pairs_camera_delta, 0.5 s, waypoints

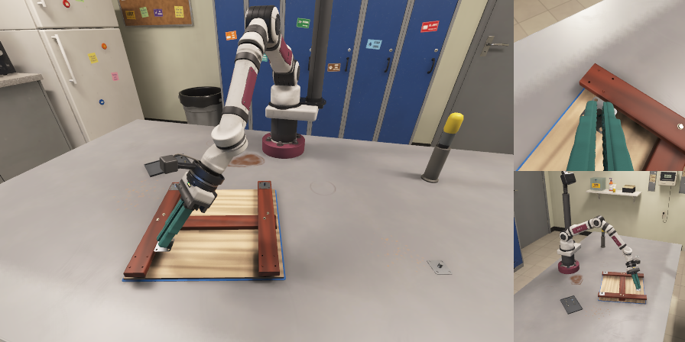R -188 137 484, -56 82 11, -50 -44 74, 6. Camera 434, -2 -85 -52

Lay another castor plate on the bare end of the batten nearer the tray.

position x=-2 y=+5 z=+2 rotation rx=+0.0 ry=+0.1 rz=+0.1 grip=-6
